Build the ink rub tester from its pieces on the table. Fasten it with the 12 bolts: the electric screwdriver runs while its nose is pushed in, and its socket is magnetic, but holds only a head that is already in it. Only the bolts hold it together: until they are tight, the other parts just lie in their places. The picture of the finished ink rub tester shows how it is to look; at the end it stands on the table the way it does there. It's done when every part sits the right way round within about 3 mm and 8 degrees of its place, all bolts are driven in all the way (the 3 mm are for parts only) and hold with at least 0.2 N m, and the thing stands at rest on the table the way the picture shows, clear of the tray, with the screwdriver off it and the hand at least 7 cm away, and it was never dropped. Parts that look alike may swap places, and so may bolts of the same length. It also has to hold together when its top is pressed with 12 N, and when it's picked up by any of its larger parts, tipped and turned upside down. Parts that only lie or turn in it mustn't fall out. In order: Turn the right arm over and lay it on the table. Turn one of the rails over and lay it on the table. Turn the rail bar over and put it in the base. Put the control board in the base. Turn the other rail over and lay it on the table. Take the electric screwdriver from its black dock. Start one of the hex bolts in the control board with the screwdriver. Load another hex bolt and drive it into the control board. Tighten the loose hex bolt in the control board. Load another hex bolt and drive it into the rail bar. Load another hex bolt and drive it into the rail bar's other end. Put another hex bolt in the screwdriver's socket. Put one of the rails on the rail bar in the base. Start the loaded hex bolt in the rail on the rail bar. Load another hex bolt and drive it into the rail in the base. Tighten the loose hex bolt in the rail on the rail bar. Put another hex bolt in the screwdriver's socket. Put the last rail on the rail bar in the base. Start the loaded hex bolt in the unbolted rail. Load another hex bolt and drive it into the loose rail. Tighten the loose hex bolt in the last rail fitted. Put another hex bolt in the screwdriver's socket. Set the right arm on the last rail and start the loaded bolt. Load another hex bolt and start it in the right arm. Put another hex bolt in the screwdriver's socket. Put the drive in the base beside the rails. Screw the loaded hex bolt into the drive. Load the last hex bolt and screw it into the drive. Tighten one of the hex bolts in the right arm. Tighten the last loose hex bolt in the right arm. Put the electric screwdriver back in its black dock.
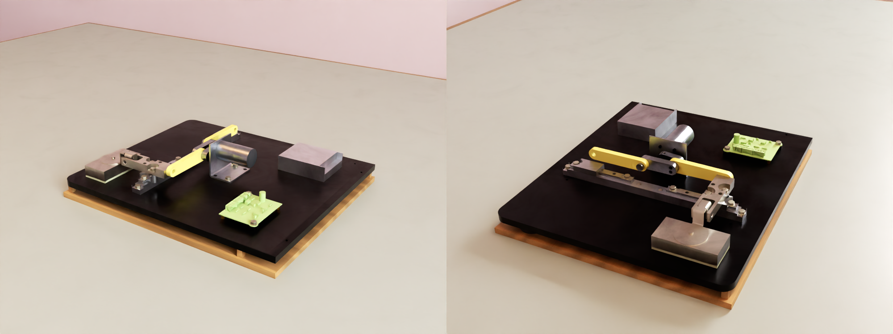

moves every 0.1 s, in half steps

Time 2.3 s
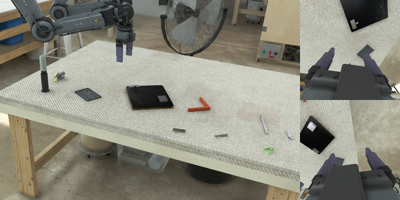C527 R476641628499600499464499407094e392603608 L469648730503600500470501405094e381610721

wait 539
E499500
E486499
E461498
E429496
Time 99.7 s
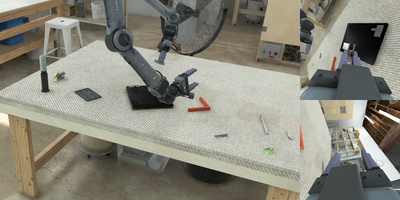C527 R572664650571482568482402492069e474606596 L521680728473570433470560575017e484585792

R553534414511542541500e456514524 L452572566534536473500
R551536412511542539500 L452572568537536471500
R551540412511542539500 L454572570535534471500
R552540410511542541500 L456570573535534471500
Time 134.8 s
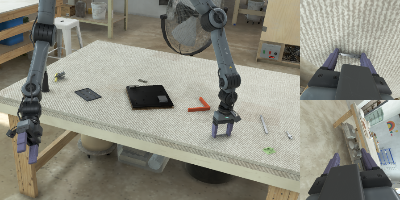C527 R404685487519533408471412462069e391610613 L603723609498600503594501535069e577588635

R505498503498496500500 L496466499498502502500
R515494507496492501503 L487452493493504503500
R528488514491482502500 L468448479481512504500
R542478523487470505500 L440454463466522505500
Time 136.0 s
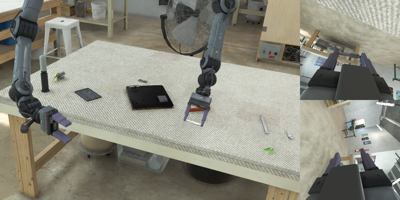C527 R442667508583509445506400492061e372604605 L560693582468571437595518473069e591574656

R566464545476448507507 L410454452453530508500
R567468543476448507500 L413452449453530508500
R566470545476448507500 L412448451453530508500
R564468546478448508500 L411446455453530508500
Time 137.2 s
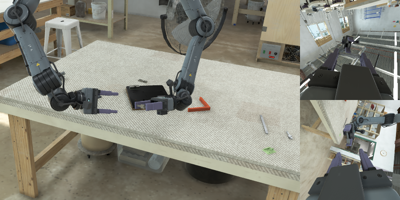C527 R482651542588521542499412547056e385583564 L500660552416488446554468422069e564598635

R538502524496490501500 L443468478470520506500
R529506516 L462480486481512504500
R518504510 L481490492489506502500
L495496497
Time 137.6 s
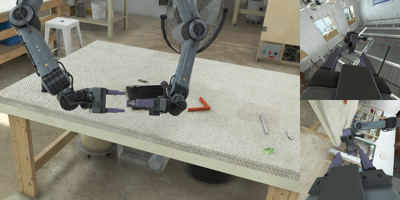C527 R488651545587522544498412548056e389583563 L493656549413480456548459423069e555600627

hold
hold
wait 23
R504502501500500500491
R511504504
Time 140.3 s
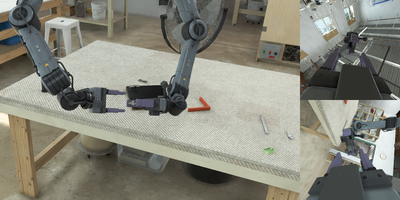C527 R488652545587522544498412548056e389583563 L493656549413480456548459423069e555600627

R520506510500498498472 L500500500
R530510514
R536510516500498498470
R528508514
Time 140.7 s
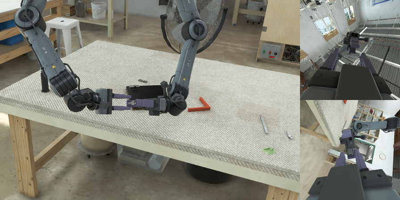C527 R494653548587520545496412548026e395585564 L493656549413480456548459423069e555600627

R518504510
R511504506500500500500
R511502504
R508500502
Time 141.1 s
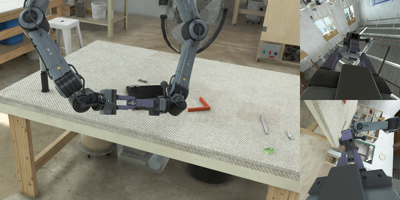C527 R497654550587520545495412548025e398585564 L493656549413480456548459423069e555600627

R504500501
R500500500500500500475
hold
hold
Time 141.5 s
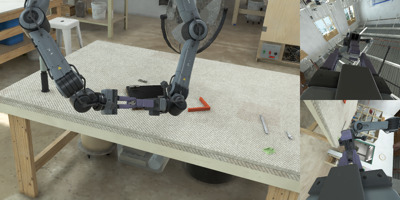C527 R498654550587520545495412548015e398585564 L493656549413480456549459423069e555600627

hold
R500500500
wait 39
L500500500500502500514
L500500500500500500509
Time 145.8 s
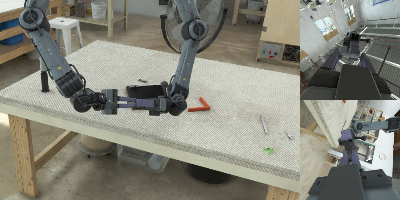C527 R498654550587520545496412548014e398585564 L493656549412480456548459423069e555600627

hold
hold
hold
L504502501
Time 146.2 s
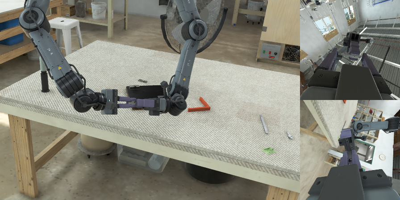C527 R498654550587520545495412548014e398585564 L493656549413480456549459423078e555600627

L511504506
L526508514
L545512520
L556514524500498500500
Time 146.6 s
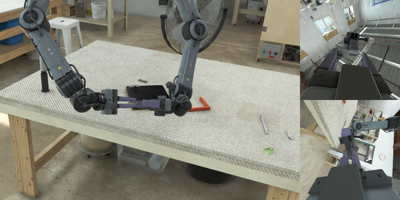C527 R498654550587520545495412548014e398585564 L499658552413480456549459423078e556600629

L558516525500494500500
L568516518500482500500
L581518513500470500500
L591520513500462500500
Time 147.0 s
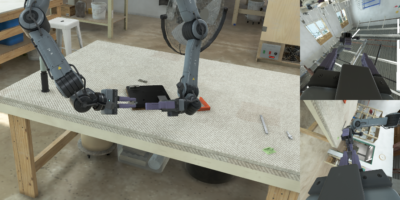C527 R498654550587520545495412548014e398585564 L517662557421480442561459432078e557602637

L597520514500458500500
L593518516500458500500
L581516513500462500500
L560514509500472500500
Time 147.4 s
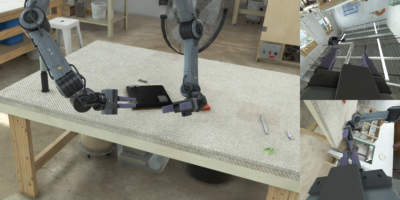C527 R498654550587520545495412548014e398585564 L536666561441481422577459452078e554604647

L538510504500482500500
L520504500500490502500
L508502502
hold
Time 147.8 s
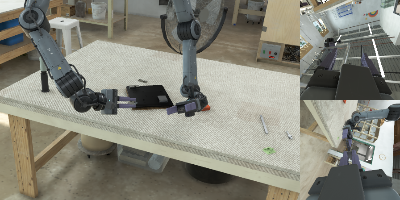C527 R498654550587520545495412548014e398585564 L540667561446480418580459457078e552605648

hold
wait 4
B496501497
B489503493
B481505487
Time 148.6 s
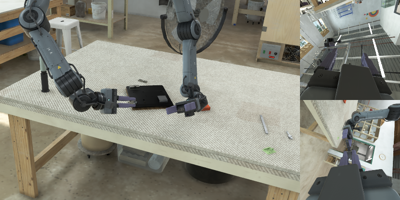C527 R497654551587520544496412548014e397585567 L540667562445480419580459456078e552605649

B474507482
L500500502 B467509477
B460511473
B454513469
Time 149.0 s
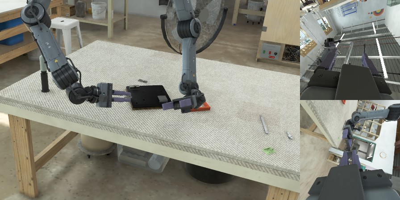C527 R491654564590520538499412548014e393585586 L535667572440480423577459451078e553605658

B449514465
B445516462
B441517459
B437518457
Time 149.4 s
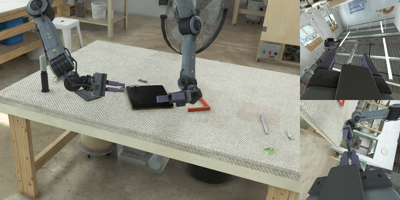C527 R484654586594520528505412548014e388585619 L528667588431480430571459442078e556605672

B435519455
B434520454
B433520454
B433520454
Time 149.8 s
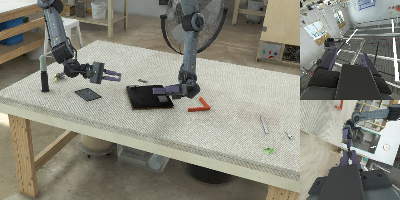C527 R478654613597520514511412547014e388585659 L522667610422480440562459433078e562605688

B434520454
B437519456
B440517458
B443516461
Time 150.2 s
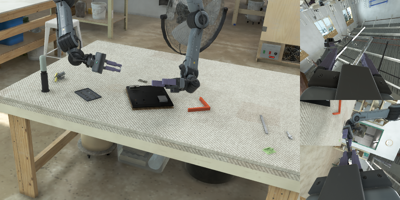C527 R477654640598520501518412545014e394585698 L520667631415480452552459425078e569605703

B447515464
B453514467
B459512471
B465509476
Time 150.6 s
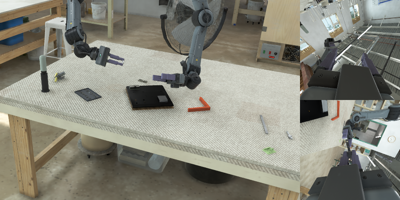C527 R478654661598520491522412543014e401585727 L520667647410480461544459420078e577605714

B472507481
B480506485
B491504490
hold
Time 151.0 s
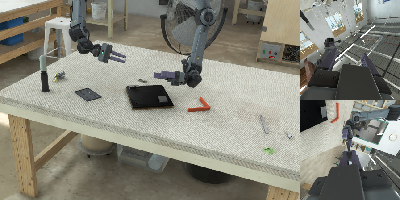C527 R479654670597520486524412541014e406585739 L520667654408480465540459418078e580605717

hold
hold
hold
hold
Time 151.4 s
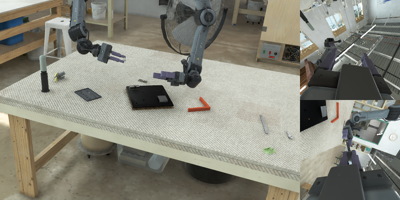C527 R478654669597520486524412541014e405585739 L520667653408480465540459418078e580605717

hold
hold
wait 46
R499506507500498504500
R495516518498496510500
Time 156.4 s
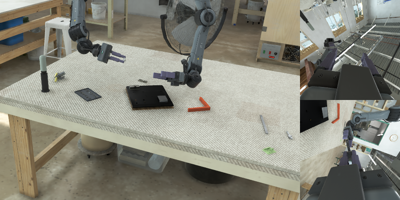C527 R478655670597522487526413542014e405585739 L520667653408480465540459418078e580605717

R489534535496494521500
R486552552497490532500
R478566564495486539500
R474574570494482546500
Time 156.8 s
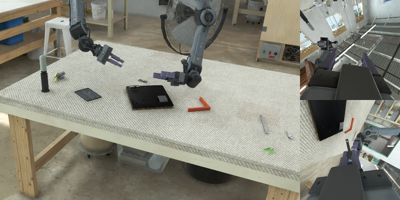C527 R474668682589546494543424548014e399585745 L520667653408480465540459418078e580605717

R474576575493482549500
R474576575493482549500
R471576574493484549500
R470576570493484549500
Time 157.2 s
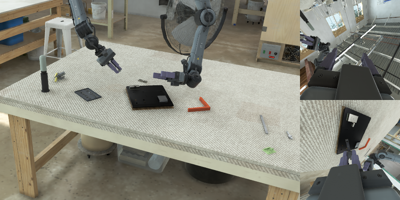C527 R468687699566575501561446559014e393585751 L520667653408480465540459418078e580605717

R464574573494482551500
R462570573495482548500
R461572576493484549500
R464574577493484549500
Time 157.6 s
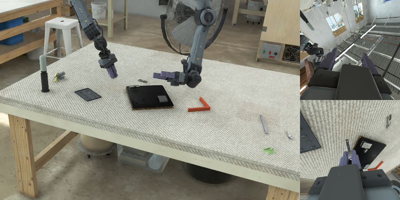C527 R459704716534594503567474569014e393586754 L519667653408480465540459418078e580605717

R467570574493484549500
R470566566493484549500
R475562548495486537500
R484558529496492521500
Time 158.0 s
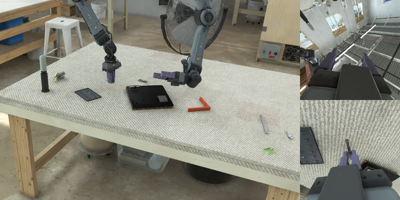C527 R452719729503600501564497577014e399592756 L520667653408480465540459418078e580605717

R492544512498498510500
R500530504
R499516498
hold
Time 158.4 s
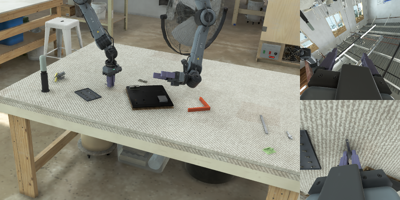C527 R451725729501600501564499577014e405595755 L520667653408480465540459418078e580605717

R500500500
hold
hold
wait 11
R500504500501498502500
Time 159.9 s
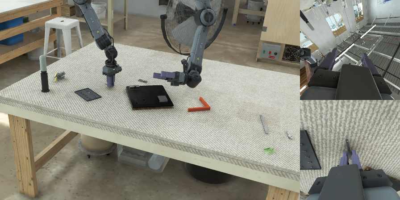C527 R452725729501600501564499577014e405595755 L520667653408480465540459418078e580605717

R500510500503498501500
R502512499503500501500
R502510499
R502508499
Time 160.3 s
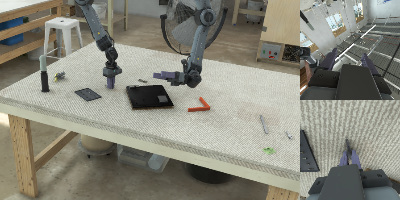C527 R452727729500600502563498577014e408596755 L520667653408480465540459418078e580605717

R500506500
R500504500
R502504499
hold
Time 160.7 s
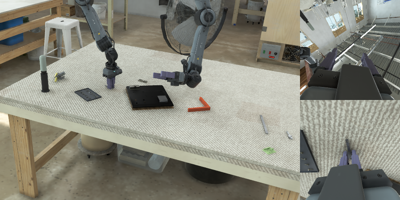C527 R452728729500600502563498577014e408597755 L519667653408480465540459418078e580605717

hold
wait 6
R502504499501500502514
R502504499501500502508
R502504499500500500500
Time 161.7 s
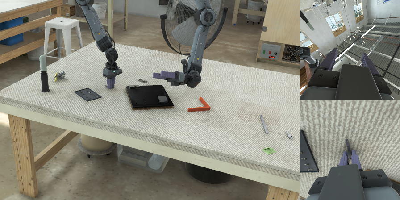C527 R452728729500600502563499578014e409597754 L519667653408480465540459418078e580605717

hold
hold
hold
hold
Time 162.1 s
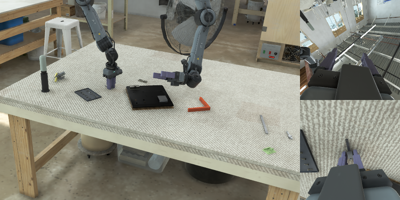C527 R452728729500600502563499577022e409597754 L520667653408480465540459418078e580605717

R501492502
R501480502500500500517
R499466498
R499458498500500500525
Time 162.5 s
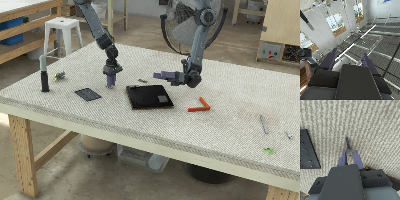C527 R452723729500600502563499578024e405595755 L520667653408480465540459418078e580605717

R499464498
R500476500
R502488499
R500496500
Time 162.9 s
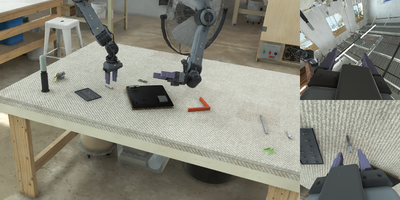C527 R452718729500600502563499578047e401593755 L520667653408480465540459418078e580605717

hold
hold
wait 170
R500496500 L500496500
R500486500 L500486500
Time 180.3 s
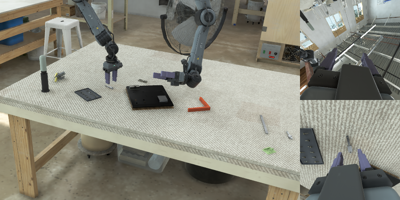C527 R452718729500600502563499578047e401593755 L519666653408480465540459418078e580605717

R500470500 L502470499
R500446500 L499446498
R502424499e461478511 L499424498
R501410502 L500410500
